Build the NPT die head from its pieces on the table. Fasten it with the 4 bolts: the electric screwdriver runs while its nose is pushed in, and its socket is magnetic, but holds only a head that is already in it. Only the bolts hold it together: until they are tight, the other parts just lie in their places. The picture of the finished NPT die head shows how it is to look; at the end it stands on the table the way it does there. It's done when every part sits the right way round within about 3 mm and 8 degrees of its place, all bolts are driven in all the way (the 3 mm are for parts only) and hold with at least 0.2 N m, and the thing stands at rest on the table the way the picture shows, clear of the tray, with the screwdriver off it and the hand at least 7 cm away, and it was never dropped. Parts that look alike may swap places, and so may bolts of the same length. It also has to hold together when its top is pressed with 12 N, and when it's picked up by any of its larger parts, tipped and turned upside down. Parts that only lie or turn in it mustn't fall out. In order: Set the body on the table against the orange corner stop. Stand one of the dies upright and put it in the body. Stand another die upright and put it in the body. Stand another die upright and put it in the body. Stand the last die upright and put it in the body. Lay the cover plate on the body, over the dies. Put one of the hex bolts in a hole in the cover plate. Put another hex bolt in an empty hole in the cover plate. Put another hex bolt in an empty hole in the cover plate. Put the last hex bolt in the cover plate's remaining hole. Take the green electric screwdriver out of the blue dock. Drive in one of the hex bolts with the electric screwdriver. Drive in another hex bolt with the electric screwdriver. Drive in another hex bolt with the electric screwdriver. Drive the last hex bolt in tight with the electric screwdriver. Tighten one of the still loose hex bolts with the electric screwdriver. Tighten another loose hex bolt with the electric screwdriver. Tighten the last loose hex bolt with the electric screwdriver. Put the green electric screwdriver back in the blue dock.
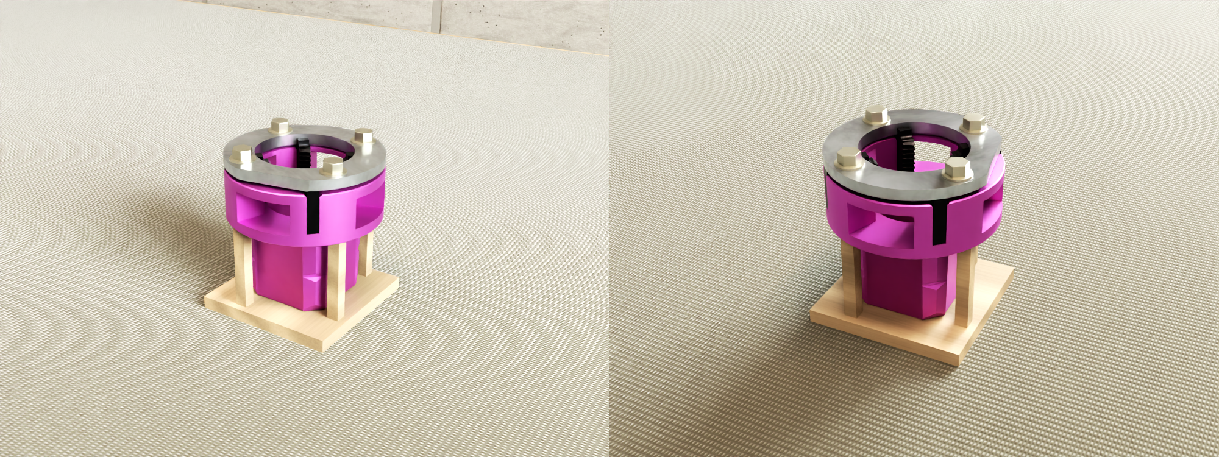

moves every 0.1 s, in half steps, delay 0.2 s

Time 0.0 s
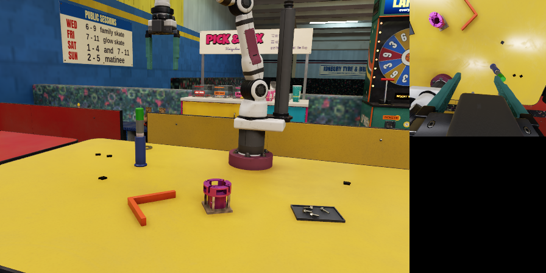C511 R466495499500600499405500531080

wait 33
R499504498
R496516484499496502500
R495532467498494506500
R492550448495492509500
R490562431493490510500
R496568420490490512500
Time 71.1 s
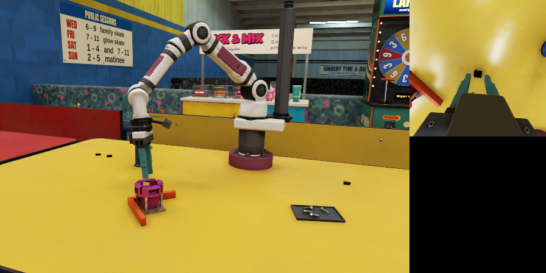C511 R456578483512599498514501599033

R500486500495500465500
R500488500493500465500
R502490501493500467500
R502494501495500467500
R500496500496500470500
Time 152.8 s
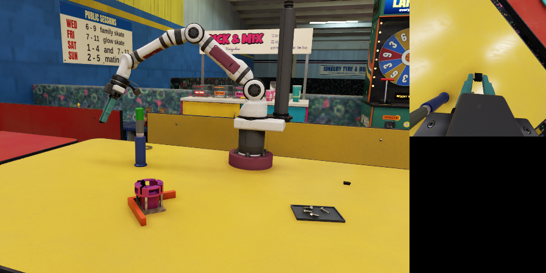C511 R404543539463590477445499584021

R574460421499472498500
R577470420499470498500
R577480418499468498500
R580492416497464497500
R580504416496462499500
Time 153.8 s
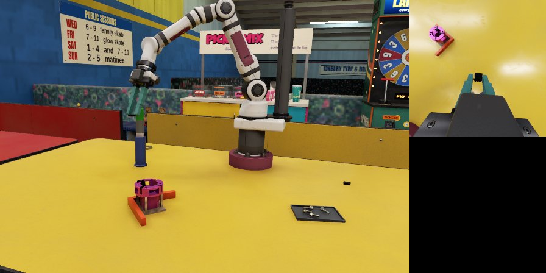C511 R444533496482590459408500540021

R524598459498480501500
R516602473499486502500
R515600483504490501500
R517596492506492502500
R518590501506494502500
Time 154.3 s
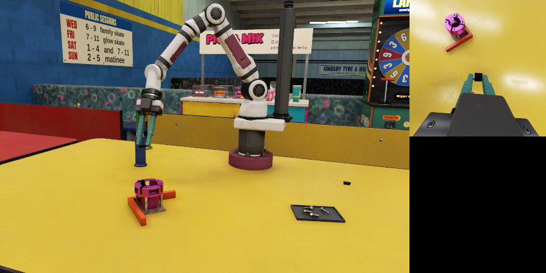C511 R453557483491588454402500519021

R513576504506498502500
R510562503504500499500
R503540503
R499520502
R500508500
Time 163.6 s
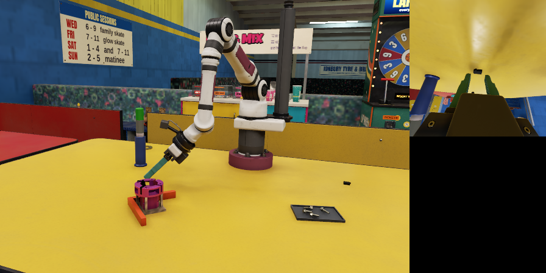C511 R456581483430571512485501401033

hold
R502504501501500498496
hold
R501504502501500498496
hold
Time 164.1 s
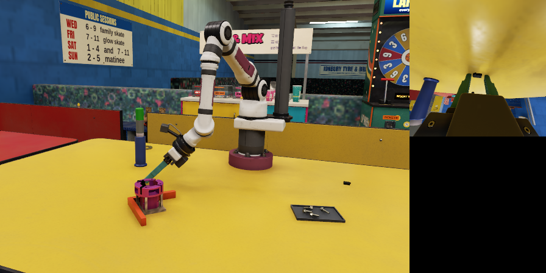C511 R456582483430571512484501401030

R499504502501500498496
hold
R500504500500500500496
hold
R499504502501500498496
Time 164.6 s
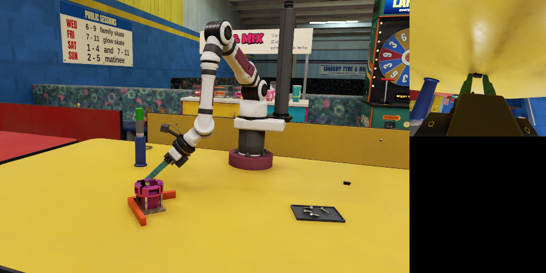C511 R456582483430571512484501401022

hold
R499504502500500500496
hold
hold
hold
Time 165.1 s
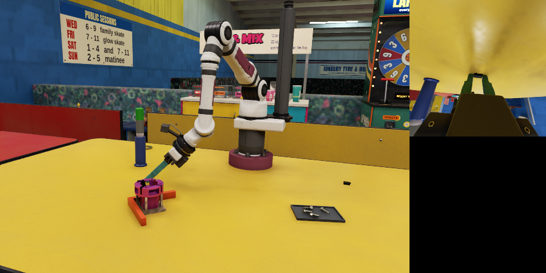C511 R456582483430570512484501401021

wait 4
R500494500499500498500
R500476500496504499500
R501466498489510501500
R500472492483518501500
R501482490479524502500
R503490490474526503500
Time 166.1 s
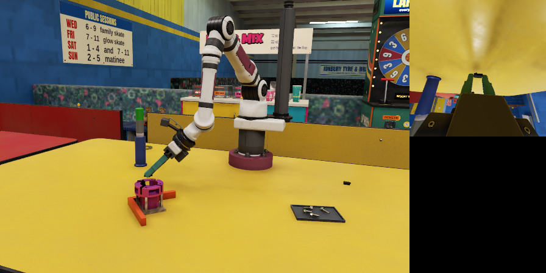C511 R457577483431571511479495402021

R503494490474526505500
R503498490474526503500
R503500490472526503500
R503498490472526503500
R503498490474528503500
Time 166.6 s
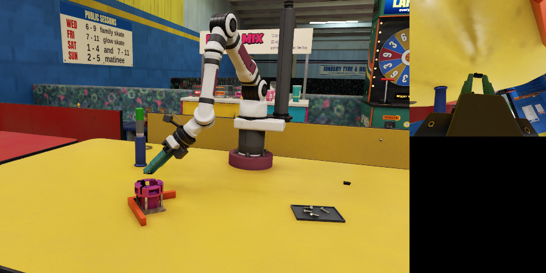C511 R457575480432572511456472415021

R503500490474526503500
R503500488474526503500
R501500488474526503500
R501500490474526503500
R503498490472526503500
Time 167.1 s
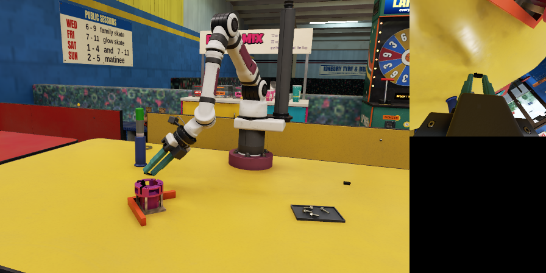C511 R458575477432573510438451438021

R503498490472526503500
R503500490474526503500
R503500488474526503500
R503498488474526503500
R501498490474526503500
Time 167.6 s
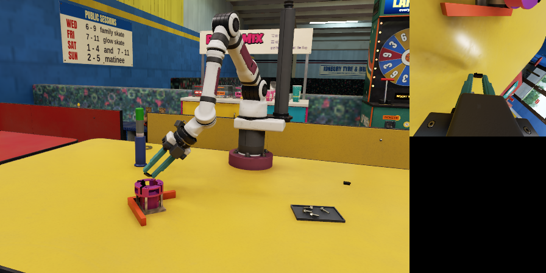C511 R459575474432573509428437470021

R501500490474526503500
R503500490472526503500
R503500490472528503500
R503498490474528503500
R503498490474526503500
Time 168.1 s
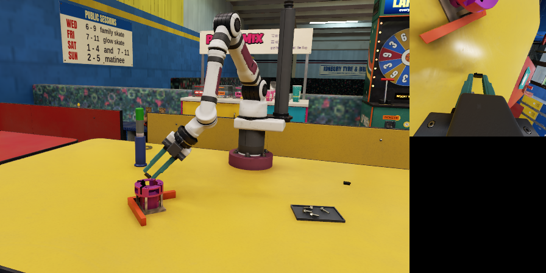C511 R459574471432573507427432506021

R503498488474524503500
R503500488474526503500
R503500490474526503500
R503498490472526503500
R503498490472526503500
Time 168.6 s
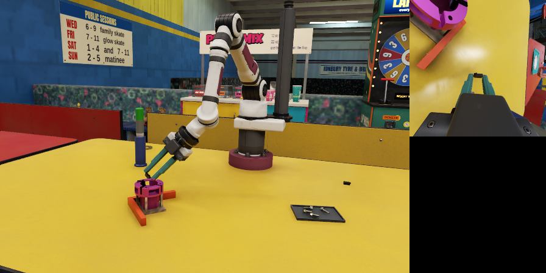C511 R460574468432573507435436541021

R503500490474526503500
R503500490474526503500
R503498488474526503500
R503498488474526503500
R503500490472526503500
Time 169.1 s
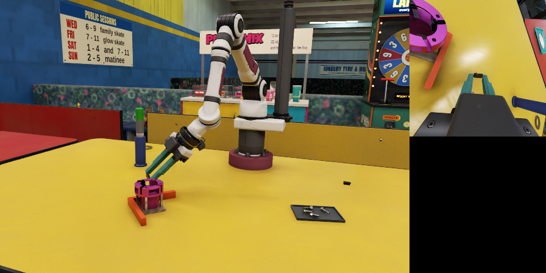C511 R460574465431573505451449570021

R503500490472526503500
R503500490474526503500
R503498490474526503500
R501498490474526503500
R501500490472526503500
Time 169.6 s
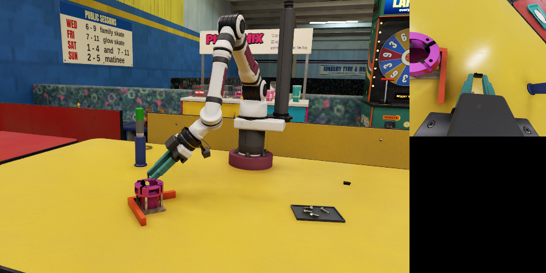C511 R461573462431572505473468591021

R503502490472526503500
R505506491474526503500
R502510492476524504500
R502522494481518501500
R501534496490510499500
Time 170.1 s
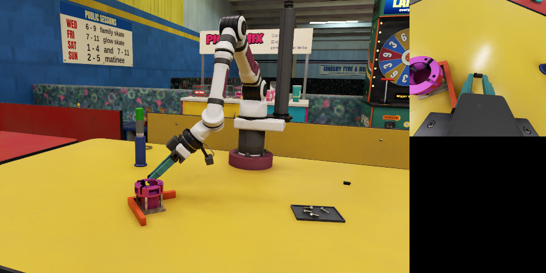C511 R462574460429571504501495600021

R502534499
R502522501
R500510500
R500502500500500500514
R500502500500500500510
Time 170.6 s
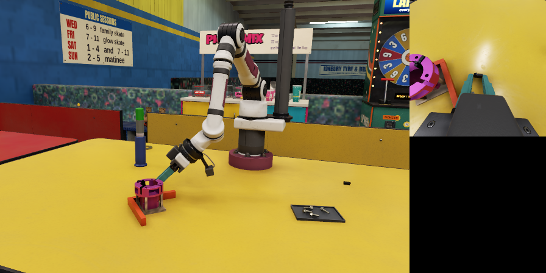C511 R462581459430571504505499600021

hold
hold
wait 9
R502496501500502500500
R508480502498504501500
R509466507498508501497
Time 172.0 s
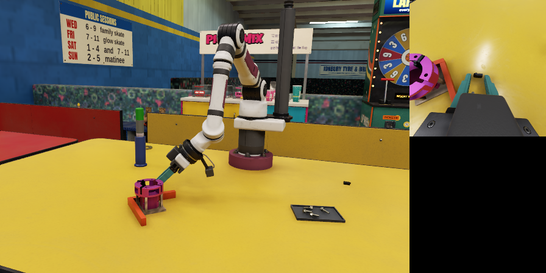C511 R462581459430571504505499600031

R500464516496520499507
R490468526494530498506
R487474530493534496500
R490480528491536495505
R490484528491536495500
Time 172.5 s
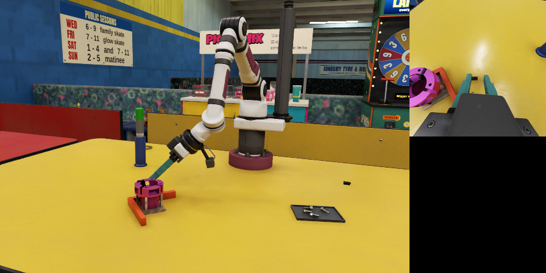C511 R462573463431572511519503598028

R492486527491536493500
R495488524490536493500
R498492520488534492497
R501496517488534490500
R503496511488532490500
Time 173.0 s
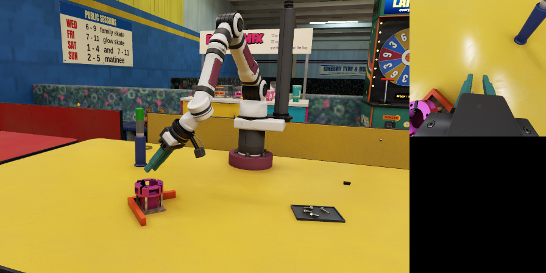C511 R460569470442577526551510585023

R506498508486532490500
R507502506485532487500
R506504500485532487500
R507504496485530487503
R508506492483530487500
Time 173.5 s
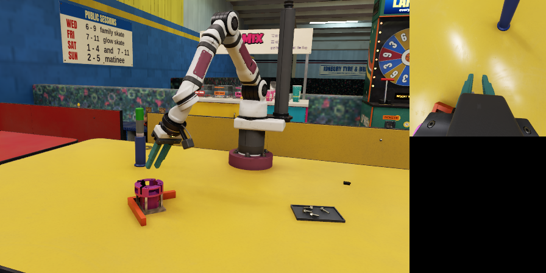C511 R461568474460586531576513563020

R508506488480530488500
R504506485480530488495
R503508482480530488494
R502508480480528488500
R498508477480528488500
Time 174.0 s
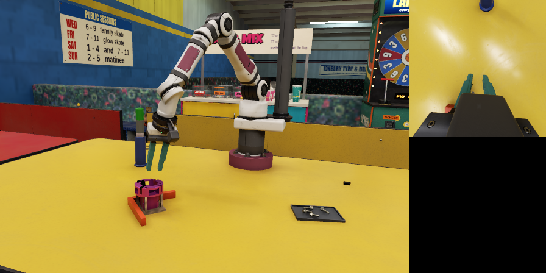C511 R463570471479595525592511536023

R497506474478530490500
R496506472478528490500
R492506471480526490500
R491508474481522493500
R493512481487516496500
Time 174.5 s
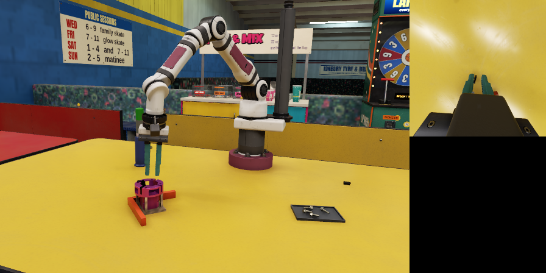C511 R463572464494599510600505508017

R494514490492510498500
R497510495
R501504498498500499500
hold
hold
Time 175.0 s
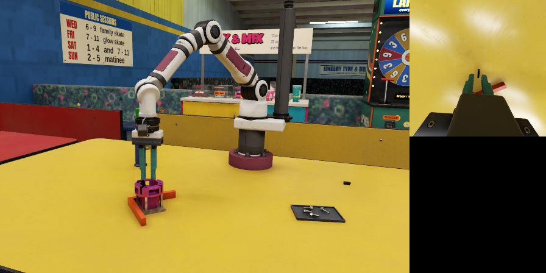C511 R461575460499600500600501494017

hold
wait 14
R502506501
R503516503500498500500
R503520503
R501516502
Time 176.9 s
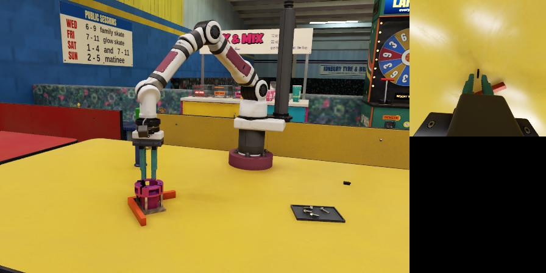C511 R461576460500600500600500495017

R500510500
hold
R500502500
R500500500500500500493
R500500500
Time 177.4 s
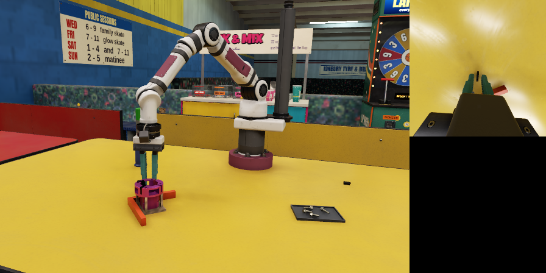C511 R461579461500600500600500495017

R500500500500500500493
R500500500500500500496
hold
R500500500500500500497
hold
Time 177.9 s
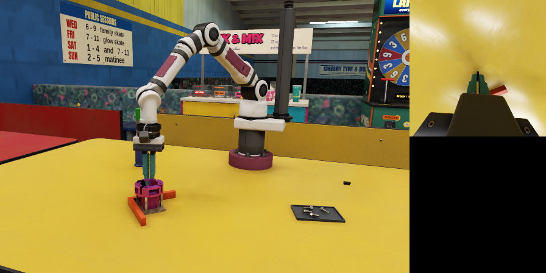C511 R461579461500600500600500495005

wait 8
R500494500
R501476498
R502458492500502500500
R507446477500508500500
R513444460500514500500
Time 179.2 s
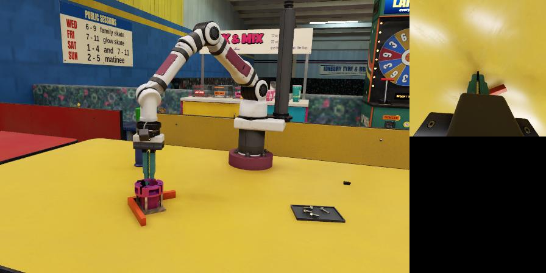C511 R461577460499600500600501495004

R519448441500520500500
R523454432500522500500
R525464432499522498500
R521478441498520499500
R513498460498514499500
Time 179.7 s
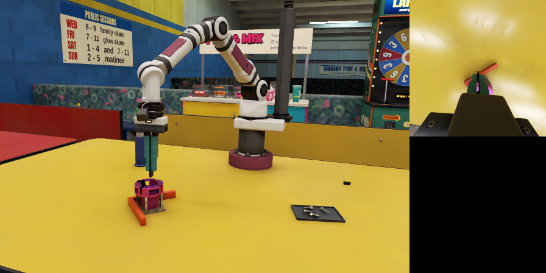C511 R466562448499600500598501481004

R506510479
R502508492500502500500
R501502498
hold
hold
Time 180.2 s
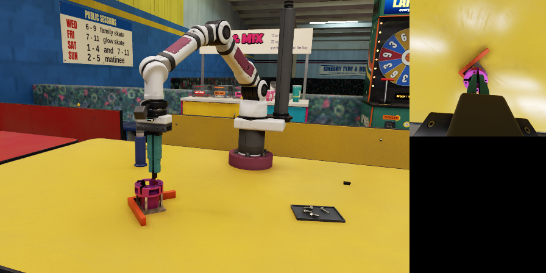C511 R469561439500600500596500470004

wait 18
R500502500
R500506500
R500510500
R500512500
R499514502
R499516502
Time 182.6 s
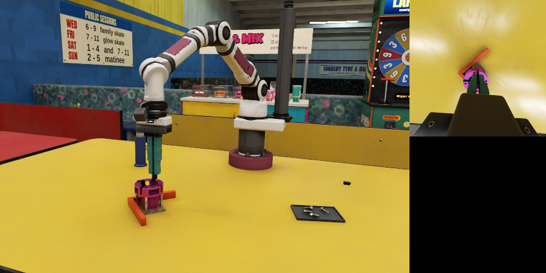C511 R469562439500600500596500470004

R500514500
R500510500
R500506500
R502506501
hold
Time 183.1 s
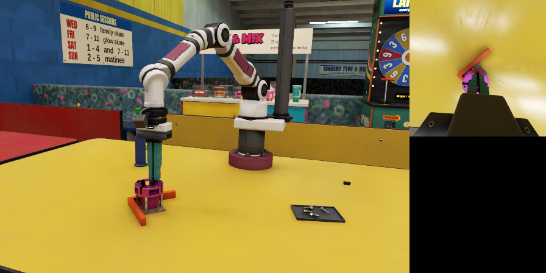C511 R469566439500600500596500470004

R500504500
R500502500498500499500
hold
hold
hold
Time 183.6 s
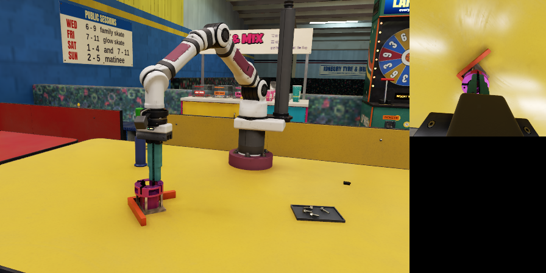C511 R469566439500600500596500470004

R500502500500500500514
R500502500500500500509
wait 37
R498500499
R498500499500500500495
hold
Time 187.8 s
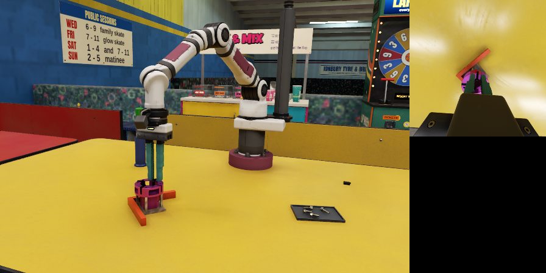C511 R469566439500600499595500470013

R500500500500500500495
R500500500500500500497
hold
hold
hold
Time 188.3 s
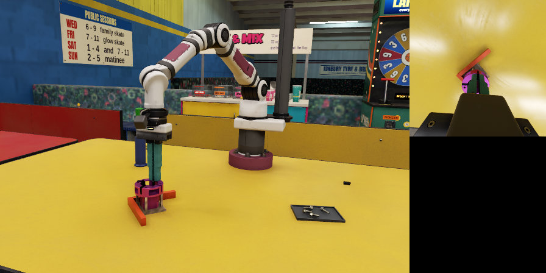C511 R469566439500600499595500470004

hold
R499500498
hold
R500500500500500500514
R500500500500500500509
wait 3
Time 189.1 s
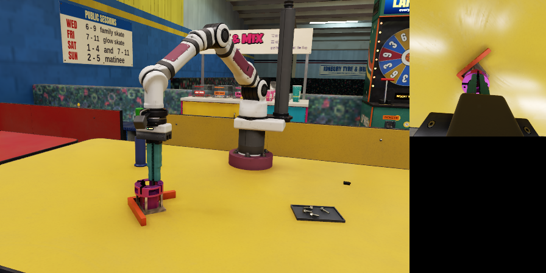C511 R469566439500600499596500470012

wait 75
R506490502502498501500
R512474501501496502506
R532472499505488504500
R557482497513480506505
R578492497517474507500
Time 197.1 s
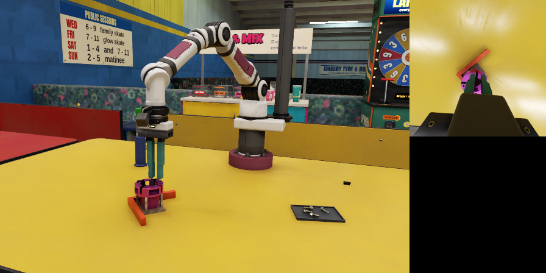C511 R470564439499600500596501472013

R588502498517470507500
R594508497517468507500
R599510497517470507504
R601508497517472505500
R602506500517472505506
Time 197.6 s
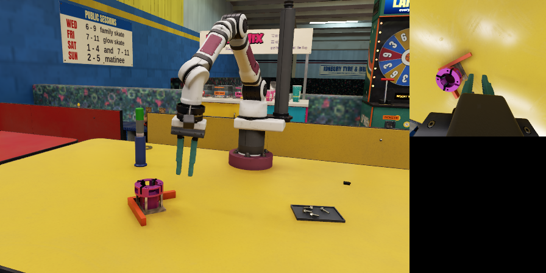C511 R491562438490599512599510497019

R603506502515472504500
R603506502513474504500
R602506506513476504500
R601506510513478504503
R601506512513478504500
